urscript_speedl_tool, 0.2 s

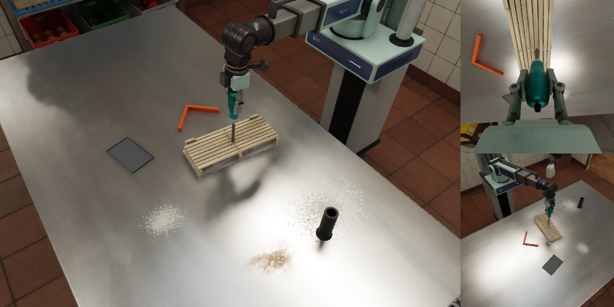R 12 779 886, -4 100 -2, 48 0 -88, 34. Base. Camera 987, 0 75 66, 100 0 0

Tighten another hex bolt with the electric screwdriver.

speedl(in_tool([0.000, 0.000, 0.000, 0.00, 0.00, 0.00]), a=5)
rq_move(191)
set_base([0.000, 0.000, 0.00])
